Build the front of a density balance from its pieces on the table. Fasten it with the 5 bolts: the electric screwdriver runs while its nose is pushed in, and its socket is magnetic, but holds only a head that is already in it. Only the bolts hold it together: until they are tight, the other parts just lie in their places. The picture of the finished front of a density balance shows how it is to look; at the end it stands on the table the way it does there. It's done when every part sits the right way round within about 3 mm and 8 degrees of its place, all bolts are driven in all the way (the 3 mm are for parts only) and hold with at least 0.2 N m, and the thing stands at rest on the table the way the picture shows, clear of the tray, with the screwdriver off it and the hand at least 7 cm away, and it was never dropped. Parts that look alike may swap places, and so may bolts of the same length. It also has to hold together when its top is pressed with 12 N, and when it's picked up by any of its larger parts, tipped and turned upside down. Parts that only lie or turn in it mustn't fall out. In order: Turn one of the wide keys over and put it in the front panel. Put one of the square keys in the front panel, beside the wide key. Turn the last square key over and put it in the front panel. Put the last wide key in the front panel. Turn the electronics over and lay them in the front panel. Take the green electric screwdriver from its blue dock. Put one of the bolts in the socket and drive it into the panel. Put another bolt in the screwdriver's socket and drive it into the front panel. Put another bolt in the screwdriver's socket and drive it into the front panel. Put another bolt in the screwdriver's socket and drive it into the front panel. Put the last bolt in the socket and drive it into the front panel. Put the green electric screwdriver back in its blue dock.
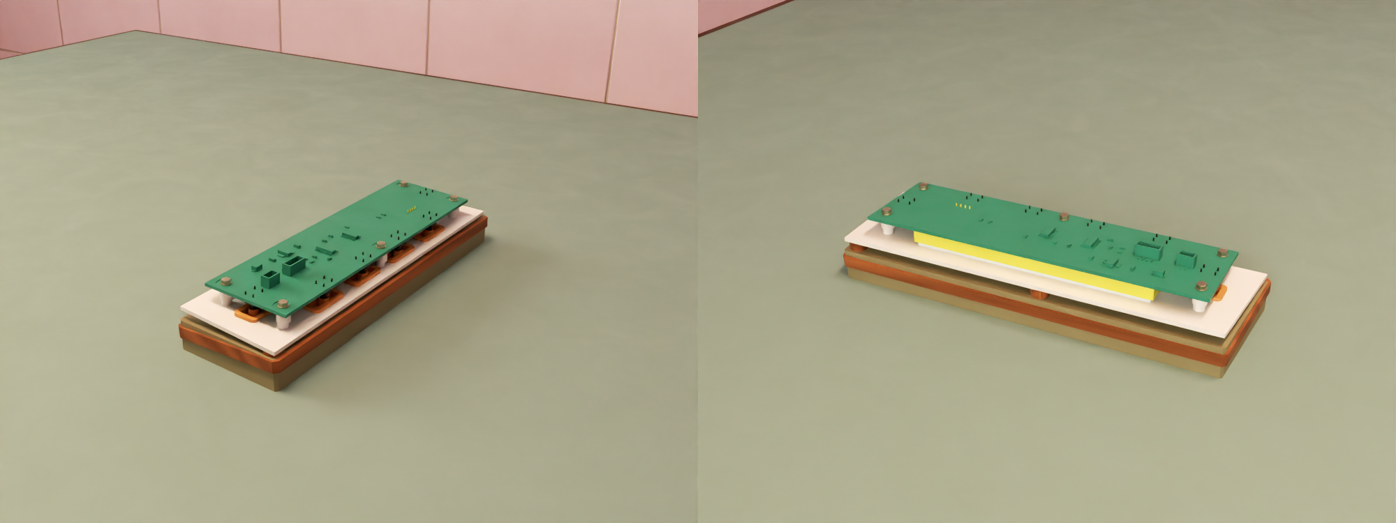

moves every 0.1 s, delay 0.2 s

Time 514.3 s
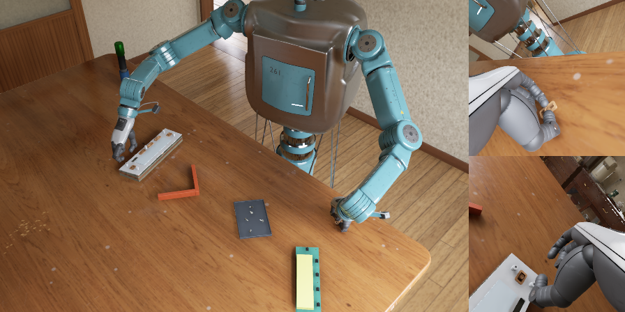C540 R411739541500600500457500410018t517523606i517570608m506543574e436696634 L579760485500600501518501402001t518465605i519441607m506456566e621701514

Lt500496499m500500499
Li501505498
Lm500500498
Li501504499
Lt500498500i500502500
Lm500500501
R501495502500499500500 Lm500500502
R504484507500497500500 L500500500
R507473511500496500500 L500498500m500500502e503496498
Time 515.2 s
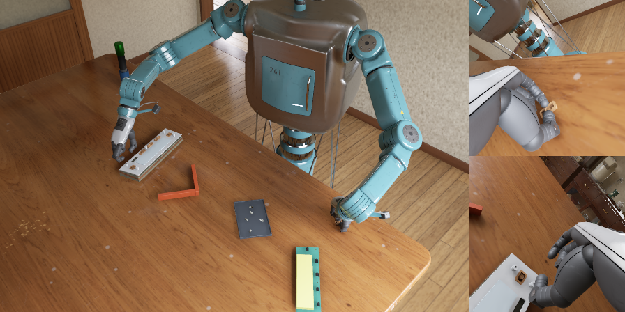C540 R411739541500600500457500410018t517523606i517570608m506543574e436696634 L579760485500600500518500402001t518465605i518441607m506456565e621701514

R510465514500494500500 L500495500t501497499i501504498m500500501
R510463515500494500500 L500492499e505492497
R509466514501494499500 L501487499i500502499
R506475510501496499500 L501482500500499500500t500497499e508486495
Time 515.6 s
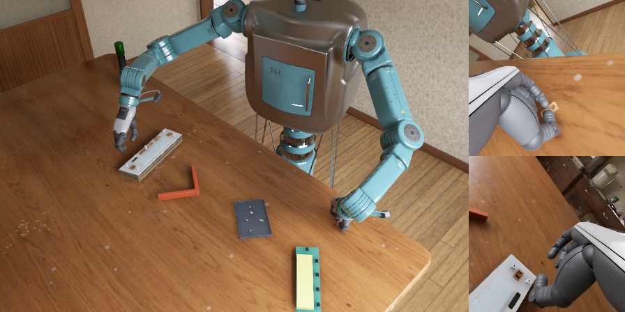C540 R414728545500600500462499407018t517523606i517570608m506543574e433691638 L579759485500600500518500402000t518464606i519442607m506456567e621700514

R503487504 L499477500i500502500m500500499
L497474499500497500500t500496498e507484494
R500501500 L492476498500493499500t500495498i500504499m500500498
L488479496499489499500t501494497i501504498m500499498
